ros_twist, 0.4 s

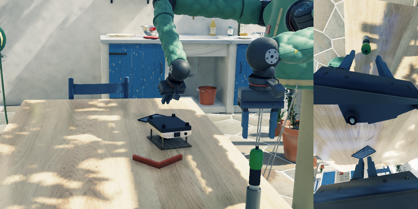R 648 56 138, 18 -61 -77, 96 27 1, 11. L 534 905 247, -1 0 -100, 99 -10 -1, 60. Camera 952 1983 593, -13 -96 -24, -99 13 2

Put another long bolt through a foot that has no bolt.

right_twist: {linear: {x: 0.029, y: -0.140, z: -0.078}, angular: {x: -0.10, y: -0.06, z: 0.59}}
right_gripper: {position: 0.011}
left_twist: {linear: {x: 0.000, y: 0.000, z: 0.000}, angular: {x: 0.00, y: 0.00, z: 0.00}}
left_gripper: {position: 0.060}
